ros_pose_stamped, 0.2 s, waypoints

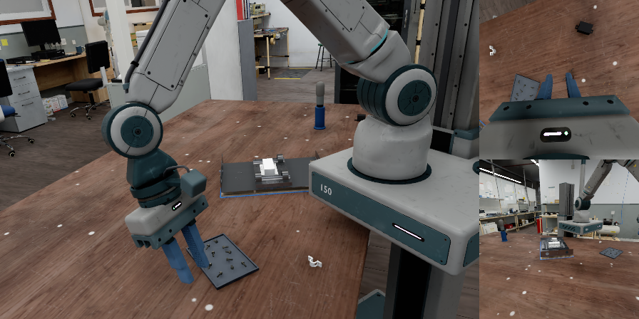R 526 19 135, -17 23 -96, 91 41 -6, 26. Base. Camera 671 441 497, -46 -80 -40, -85 52 -7
pose: {position: {x: 0.5260, y: 0.0195, z: 0.1354}, orientation: {x: -0.540, y: -0.829, z: -0.050, w: 0.133}}
gripper: {position: 0.0262}
base: {forward: 0.0000, left: 0.0000, turn_left: 0.000}

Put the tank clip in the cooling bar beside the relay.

pose: {position: {x: 0.5333, y: 0.0176, z: 0.1237}, orientation: {x: -0.475, y: -0.860, z: -0.049, w: 0.180}}
